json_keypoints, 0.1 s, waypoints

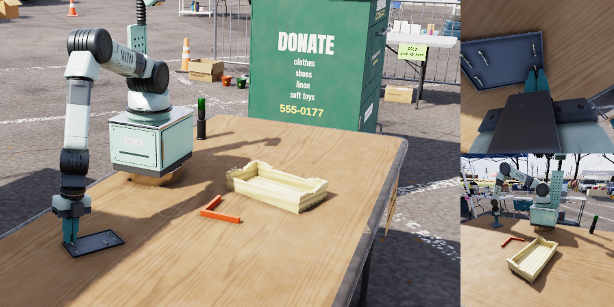R 49 -550 25, -7 -13 -99, -46 -88 15, 6. Camera 987 -1631 770, -37 87 -34, 92 39 2
{"arm": {"points": [57.6, -535.1, 143.9, 54.9, -538.8, 23.2, 43.0, -561.8, 27.0]}}

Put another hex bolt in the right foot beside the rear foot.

{"arm": {"points": [67.2, -529.1, 180.4, 63.4, -535.3, 60.2, 54.1, -553.0, 63.1]}}
